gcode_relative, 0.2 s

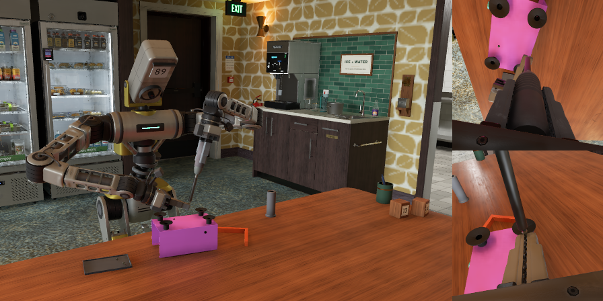R 450 -12 937, 26 89 -38, 96 -24 10, 2. L 449 46 1097, 1 -29 -96, 99 -12 5, 32. Base. Camera 1692 -629 1411, -83 52 -20, 53 85 2

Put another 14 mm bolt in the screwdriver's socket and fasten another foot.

T1 G91 G1 X0.0 Y0.0 Z0.0 A0.0 B0.0 C0.0 S0.0
T2 G91 G1 X0.1 Y0.6 Z-3.7 A0.0 B0.0 C0.0 S22.1
